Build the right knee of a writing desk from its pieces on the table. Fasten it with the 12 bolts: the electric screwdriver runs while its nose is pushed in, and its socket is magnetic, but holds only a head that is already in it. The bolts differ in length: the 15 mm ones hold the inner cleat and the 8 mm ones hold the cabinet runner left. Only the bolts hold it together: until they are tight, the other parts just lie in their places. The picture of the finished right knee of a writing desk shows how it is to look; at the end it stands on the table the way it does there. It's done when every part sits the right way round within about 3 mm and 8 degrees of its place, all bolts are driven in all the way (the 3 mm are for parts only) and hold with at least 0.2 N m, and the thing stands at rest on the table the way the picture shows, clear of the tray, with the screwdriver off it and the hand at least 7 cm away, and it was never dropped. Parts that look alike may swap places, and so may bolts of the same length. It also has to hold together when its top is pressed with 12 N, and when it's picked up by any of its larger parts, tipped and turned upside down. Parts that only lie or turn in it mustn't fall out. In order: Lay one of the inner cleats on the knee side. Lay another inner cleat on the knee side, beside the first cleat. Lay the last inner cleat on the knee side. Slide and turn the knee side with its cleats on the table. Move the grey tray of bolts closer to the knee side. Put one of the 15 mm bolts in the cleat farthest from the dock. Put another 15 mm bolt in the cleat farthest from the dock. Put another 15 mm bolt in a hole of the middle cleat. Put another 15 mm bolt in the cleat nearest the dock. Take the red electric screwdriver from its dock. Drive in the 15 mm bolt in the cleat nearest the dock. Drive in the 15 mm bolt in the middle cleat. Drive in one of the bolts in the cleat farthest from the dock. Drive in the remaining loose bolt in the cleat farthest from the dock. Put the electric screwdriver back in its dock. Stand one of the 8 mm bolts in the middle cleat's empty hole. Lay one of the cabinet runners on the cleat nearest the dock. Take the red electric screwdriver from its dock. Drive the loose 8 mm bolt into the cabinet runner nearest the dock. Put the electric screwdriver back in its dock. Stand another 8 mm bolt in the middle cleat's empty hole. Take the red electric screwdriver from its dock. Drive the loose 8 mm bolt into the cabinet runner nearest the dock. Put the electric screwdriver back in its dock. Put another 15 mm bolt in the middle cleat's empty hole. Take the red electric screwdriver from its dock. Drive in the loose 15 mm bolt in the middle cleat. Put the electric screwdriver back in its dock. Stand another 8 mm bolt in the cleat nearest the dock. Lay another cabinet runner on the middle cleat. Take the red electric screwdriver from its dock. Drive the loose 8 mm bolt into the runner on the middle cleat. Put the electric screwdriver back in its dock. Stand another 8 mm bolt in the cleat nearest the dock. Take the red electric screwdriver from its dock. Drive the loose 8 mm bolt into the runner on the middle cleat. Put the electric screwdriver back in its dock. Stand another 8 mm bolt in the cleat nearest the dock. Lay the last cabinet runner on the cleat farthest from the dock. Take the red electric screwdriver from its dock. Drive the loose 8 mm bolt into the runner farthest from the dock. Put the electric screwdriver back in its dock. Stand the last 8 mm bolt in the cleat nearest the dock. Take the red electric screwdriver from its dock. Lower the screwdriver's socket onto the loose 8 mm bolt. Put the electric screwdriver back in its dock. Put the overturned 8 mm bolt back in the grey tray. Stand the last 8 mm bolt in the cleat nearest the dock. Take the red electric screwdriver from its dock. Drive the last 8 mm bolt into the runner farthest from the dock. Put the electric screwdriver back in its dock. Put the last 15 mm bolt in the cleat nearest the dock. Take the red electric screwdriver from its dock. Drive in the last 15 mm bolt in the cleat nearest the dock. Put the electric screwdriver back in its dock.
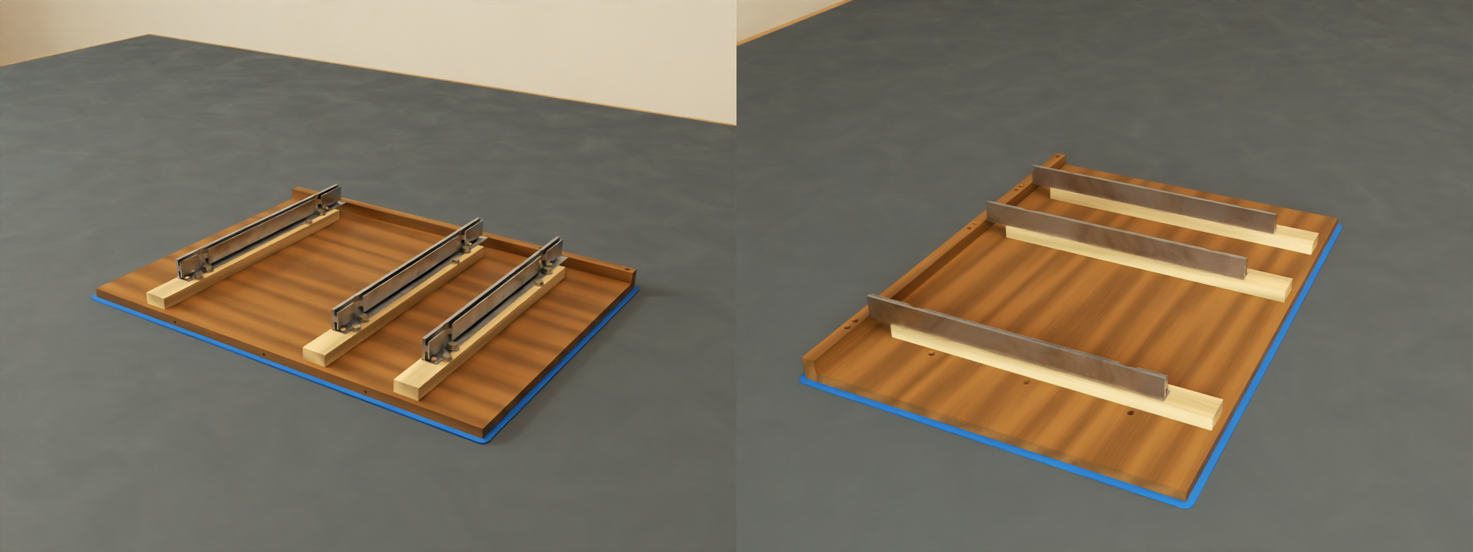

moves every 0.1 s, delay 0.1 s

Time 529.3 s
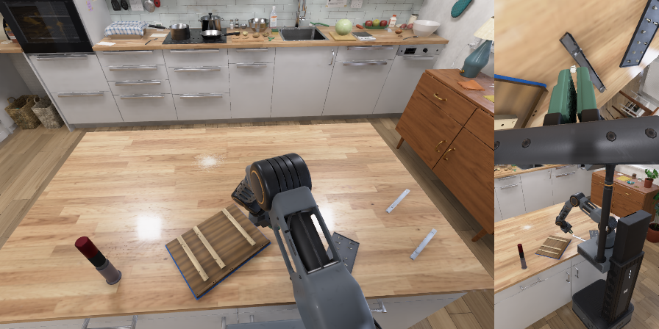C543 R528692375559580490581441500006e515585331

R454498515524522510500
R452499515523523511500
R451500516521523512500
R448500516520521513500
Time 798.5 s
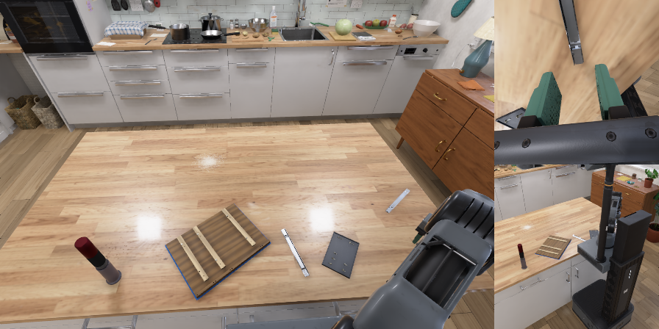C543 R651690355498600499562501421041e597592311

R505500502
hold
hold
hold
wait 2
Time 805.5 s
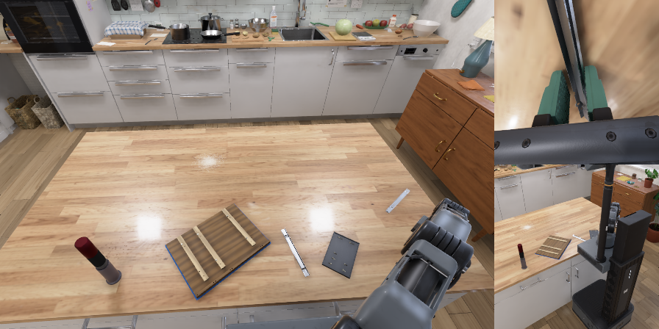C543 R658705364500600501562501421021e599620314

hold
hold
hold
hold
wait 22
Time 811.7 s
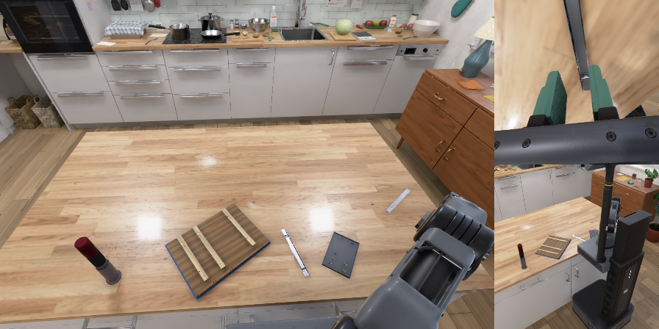C543 R655694361500600501562501421032e599603313

R495492495
R497497498
hold
hold
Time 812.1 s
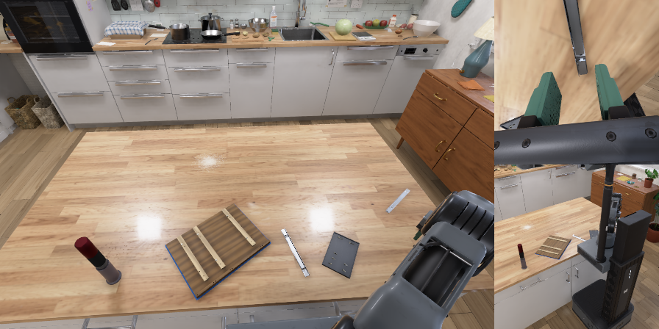C543 R653690358500600501562501422041e598596312

hold
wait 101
R501500500500500500480
R504504501
R509510501
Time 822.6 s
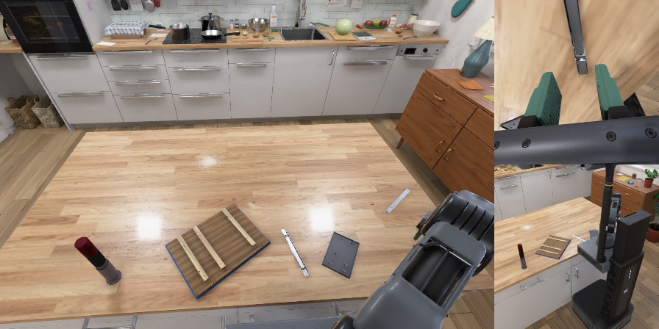C543 R653690358500600501562501422041e598596312

R515517503500501500500
R518522506
R514523505
R507522502
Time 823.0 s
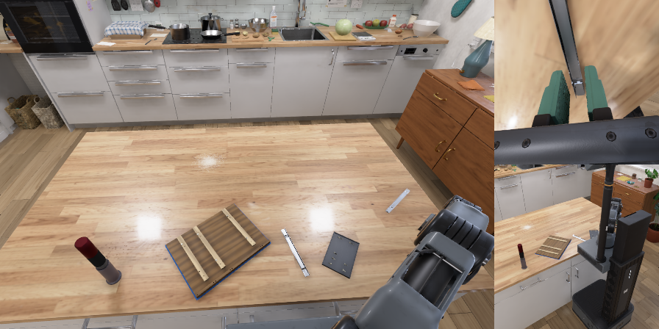C543 R659698360499600500562501421021e600608312

R503516500
R501511500
R501505501
hold
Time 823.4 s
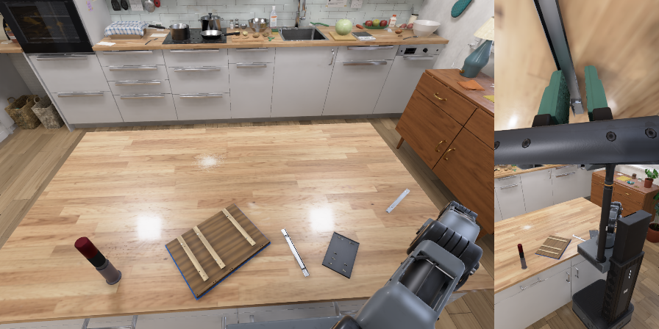C543 R661704360499600501562501421020e601618312

R500501501
hold
hold
hold
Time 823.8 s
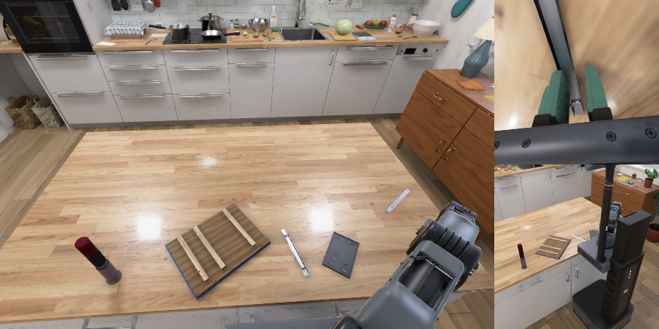C543 R661704360499600501562501421020e601618312

R500501501
R499502502
R499502503
R498502503
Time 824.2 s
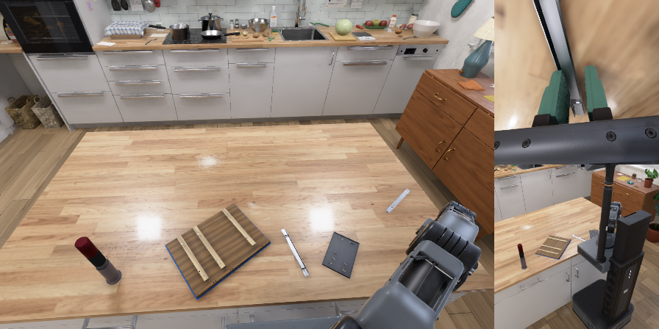C543 R660705361499600501562501421021e601619312

R498502503
R498501502
R498501501
R498502501
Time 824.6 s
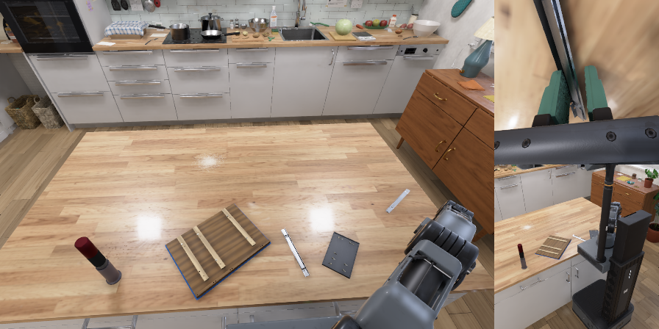C543 R659705361500600501562501421021e600619313

R499503502
R500503502
hold
R499501501
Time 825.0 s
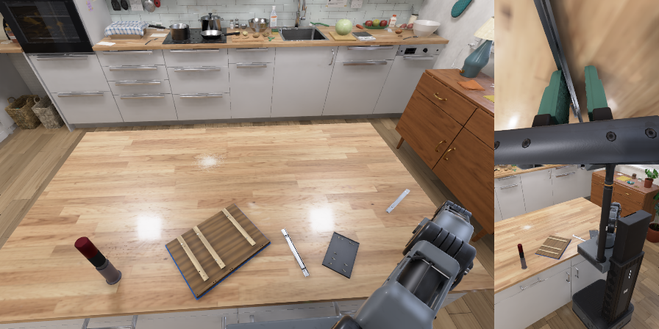C543 R659706362500600501562501421021e600620313

R499499502
R499498504
R499498504
R498499503
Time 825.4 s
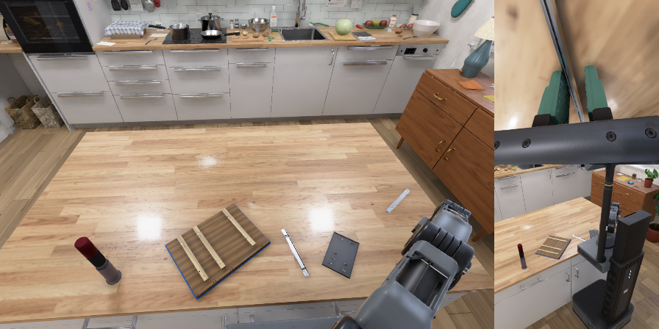C543 R659706363500600501562501421021e600621313

hold
hold
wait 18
R499500500500500500479
hold
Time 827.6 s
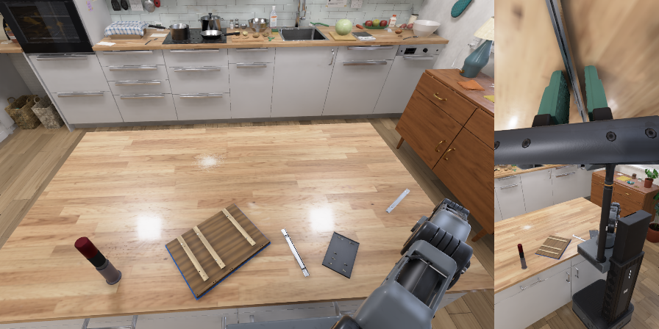C543 R658706364500600501562501421021e599621314

hold
hold
hold
hold
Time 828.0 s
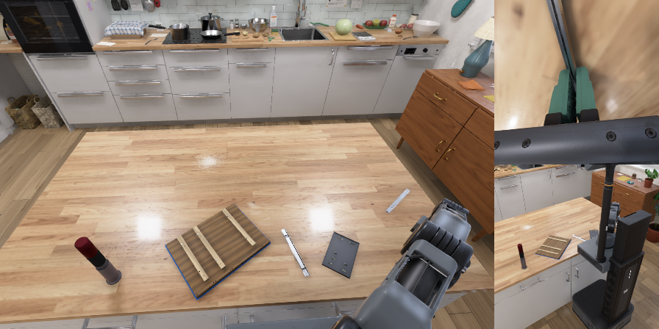C543 R658706364500600501562501421004e599621314

hold
hold
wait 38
R500498500
R500490500
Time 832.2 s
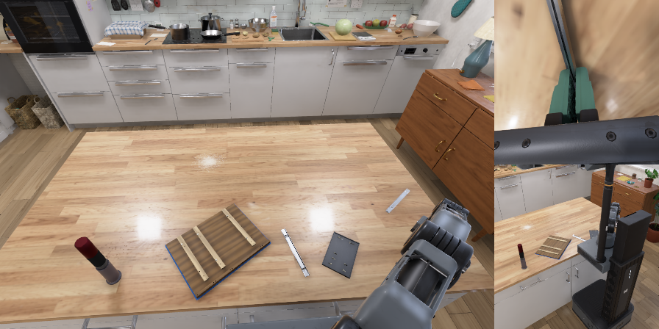C543 R658706364500600501562501421004e599621314

R498482500
R490474499
R479473498500498500500
R465481497500495500500
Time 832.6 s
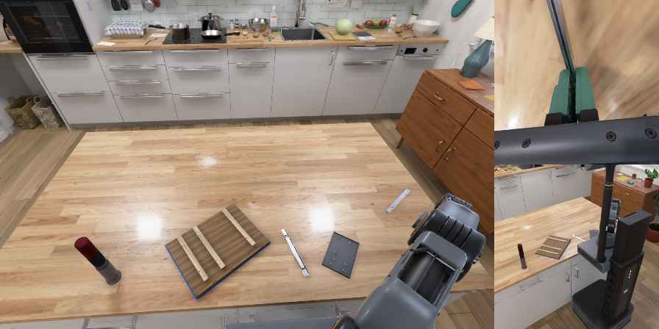C543 R656699364500600501562501421004e599611314

R454491495499493500500
R450496493499492500500
R450498492500491501500
R450498492500490501500
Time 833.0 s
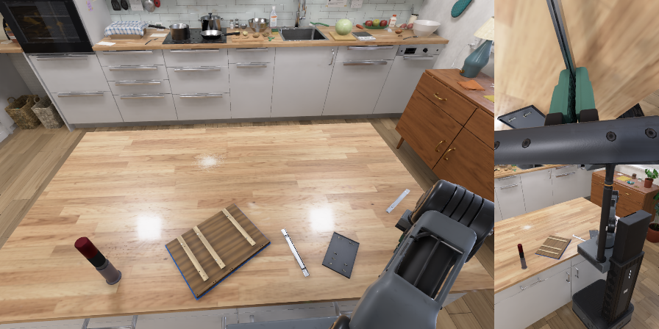C543 R636693361501600501570500429004e592590315

R449498493500489501500
R450497494500488500500
R452497494499488500500
R451497493499488501500
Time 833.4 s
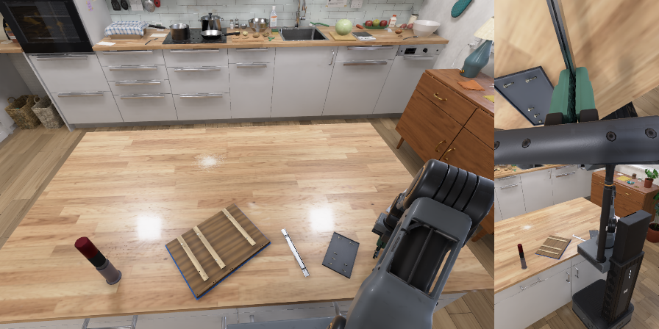C543 R614692358500600501581500442004e582577316

R450497492500487501500
R449498492500486500500
R449499492500486500500
R450499492500486501500
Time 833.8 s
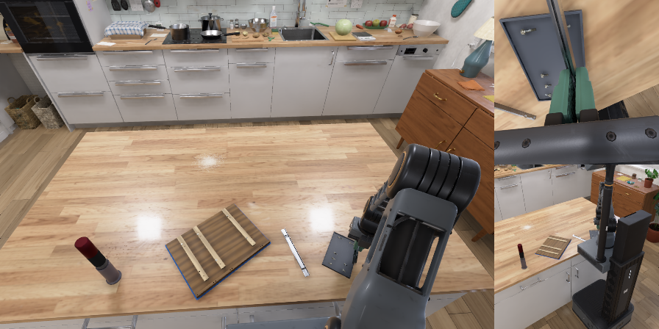C543 R592691355500600500591500459004e572569317

R451498492500486501500
R452498494500486500500
R452498495500485500500
R452498495500485501500
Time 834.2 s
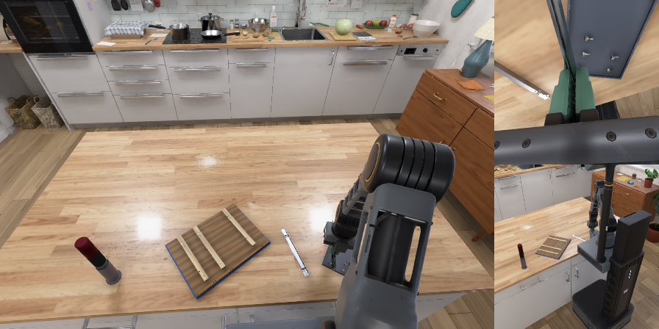C543 R571691351500600500598500480004e560564318

R452497495500485501500
R452497496500485500500
R452497496500485500500
R451497495500486501500
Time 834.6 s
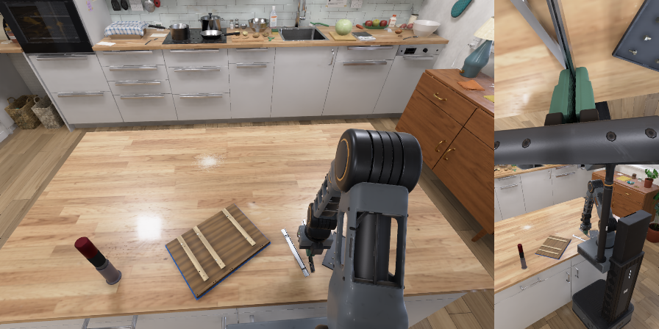C543 R550690349500600500600500503004e547561318

R449498493500486501500
R449499493500486500500
R451499494499486500500
R451498496499487501500
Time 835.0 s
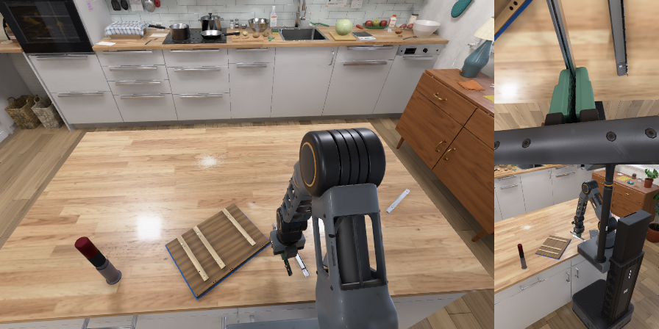C543 R528689346501600500597499524004e534560317

R449497497500487501500
R449497495500488501500
R450497494500488501500
R450497494500489501500
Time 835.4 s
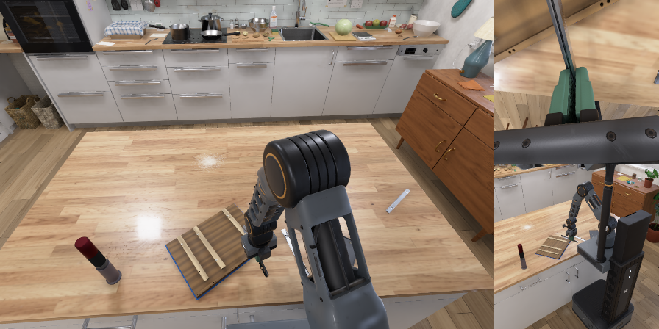C543 R506688344500600500591500542004e520560314

R449497494500490500500
R449498493500490500500
R449499493500491501500
R452498495500493501500
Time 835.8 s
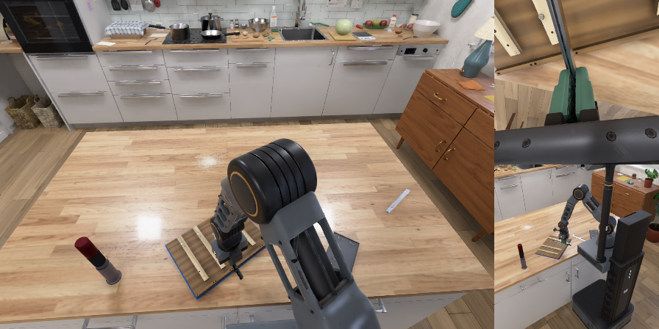C543 R485687340500600500583500556004e508561309

R457497496500494501500
R468497497500496501500
R481499498
R491499500
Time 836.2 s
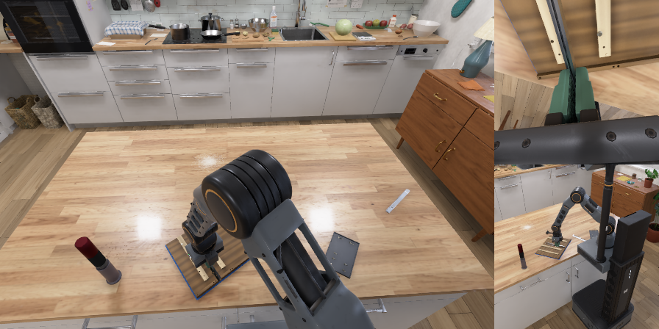C543 R469686338500600500578500562004e500564306

R497499500500500500500
R500500500
hold
hold
hold
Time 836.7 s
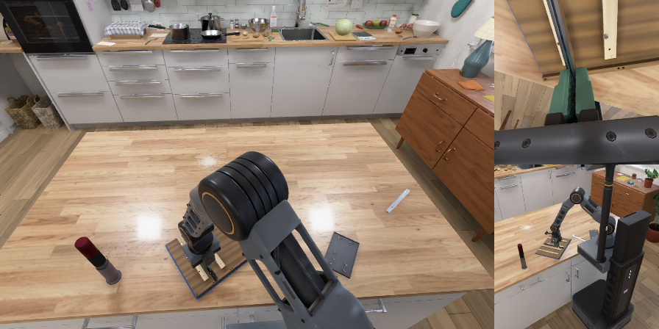C543 R467686338500600500578500562004e499565305

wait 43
R498502501
R494507503
R490515506
R485522508500500501500
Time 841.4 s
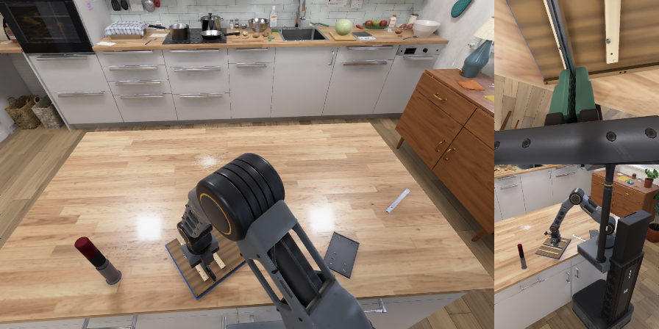C543 R465688339500600500578500562004e498566306

R485523508
R489520506
R493515504
R497511501
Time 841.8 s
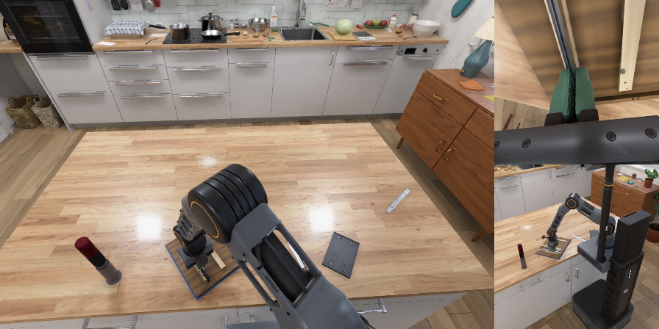C543 R460698342499600500578501562004e492575310

R500507500
hold
hold
R500500500
hold
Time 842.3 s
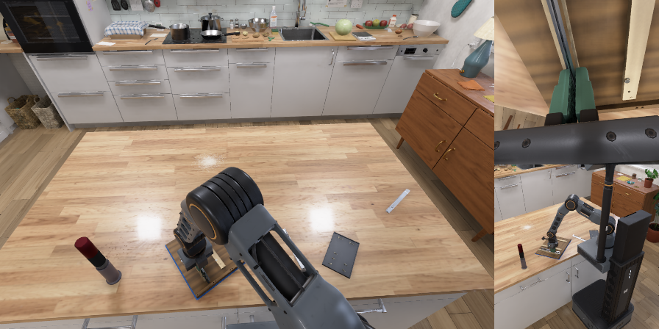C543 R460700342499600500578501562004e491578311

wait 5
R500500500
R500501500
R500502500
R500503500
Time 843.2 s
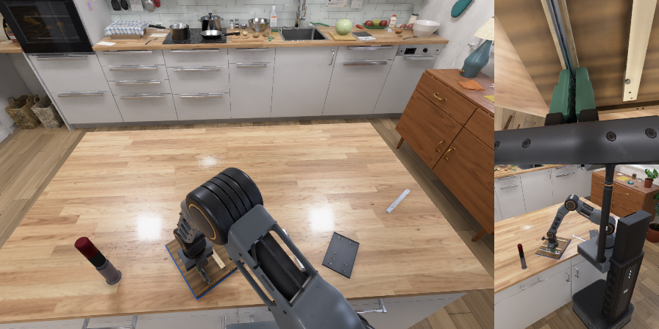C543 R460701342499600500578501562004e491578311

hold
R500502500
R500503500
R501503501
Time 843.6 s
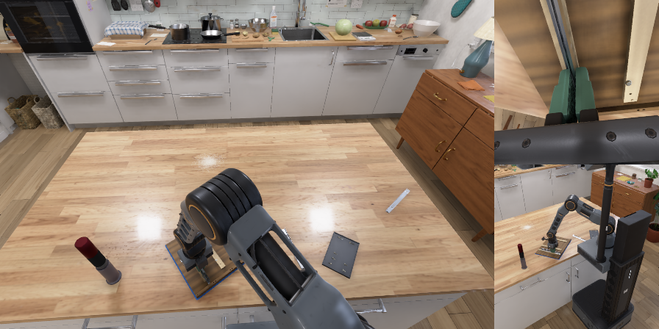C543 R459701342499600500578501562004e491579312

hold
hold
hold
R500501499
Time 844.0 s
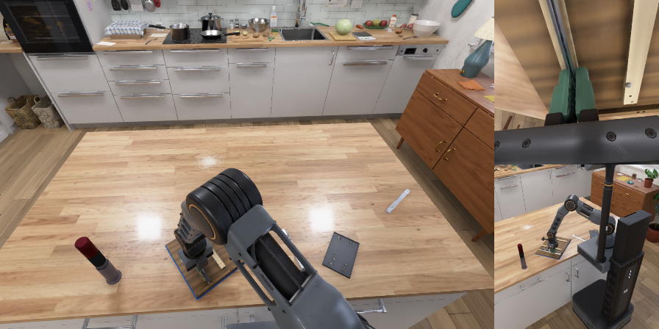C543 R459702343499600500578501562004e491579312

hold
hold
hold
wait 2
R501501500500500500514
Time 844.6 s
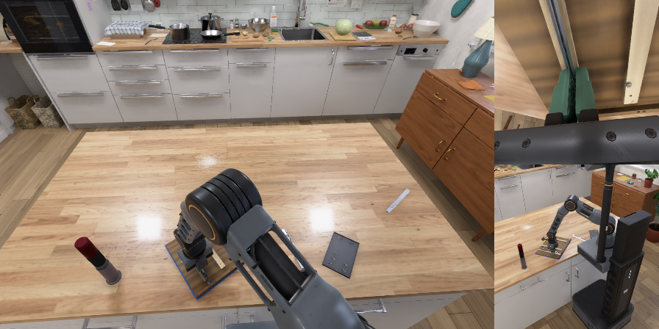C543 R459702342499600500578501562004e491579312

R501501500500500500510
hold
hold
hold
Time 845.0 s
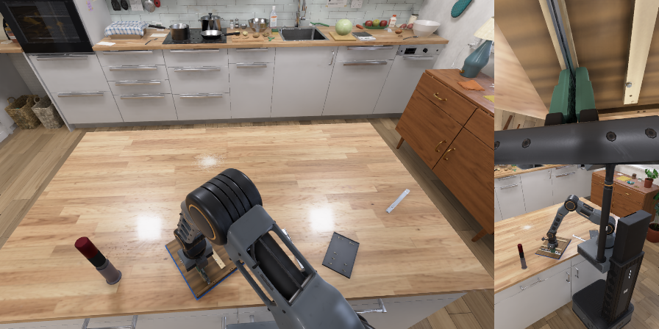C543 R460702342499600499578501562008e491579312

hold
hold
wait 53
R500496500
R499487500
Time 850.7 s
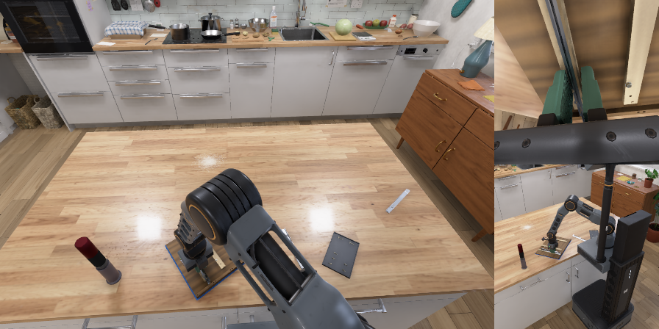C543 R460702342499600500578501562014e491579312

R498477500500501500540
R496468498500504501540
R492461497501510502540
R484456497501518503540
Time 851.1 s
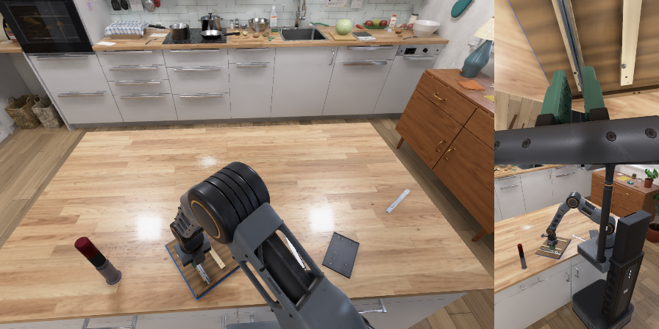C543 R458691342498600500581502559021e493573309

R479454496500525504536
R477454495499530504500
R477457494498533503500
R477460493498534503500
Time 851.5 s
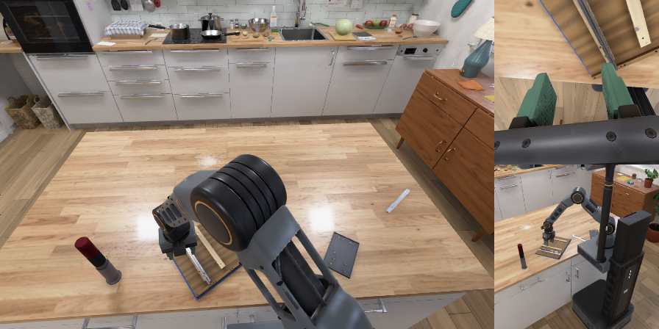C543 R449671340493600502597506522057e497562300

R478465493497533503500
R477466494496533504500
R474466495496534504500
R472467495495534503500
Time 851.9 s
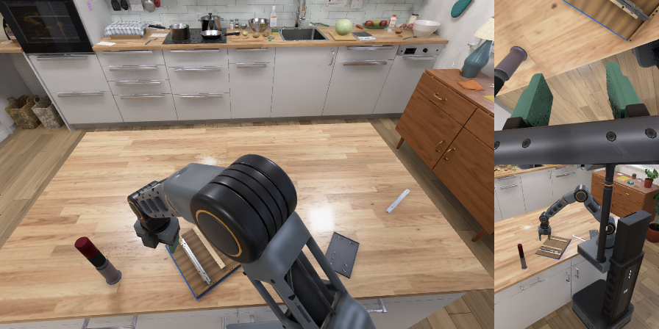C543 R439655337489599502595511472061e499557294

R469471495494534503500
R465476494494533503500
R461482495494533503500
R456485496493534503500
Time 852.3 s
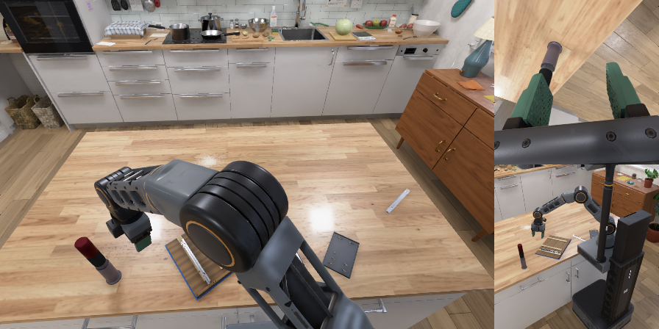C543 R424643334486599500569510428061e497558292

R452491497493533503500
R449498497493531504500
R449504498494528505500
R450506501495524505500
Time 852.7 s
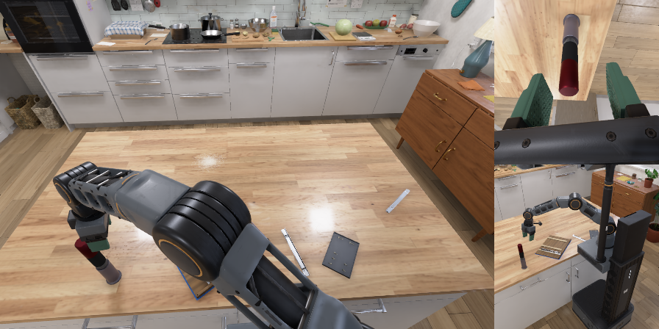C543 R403640333481598498527503404061e486568294

R458506502497517505500
R470506502499509504500
R483504502500503503500
R493502501
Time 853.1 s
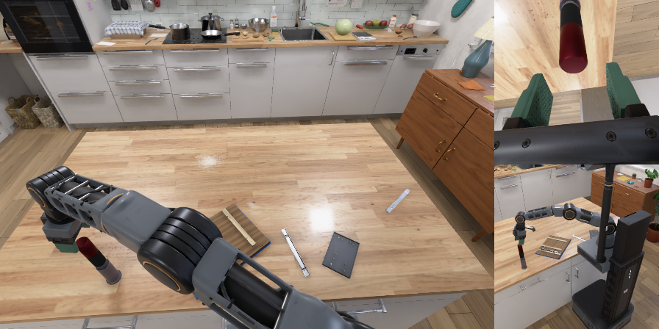C543 R388642333476597498506500400061e476585296

hold
hold
hold
hold
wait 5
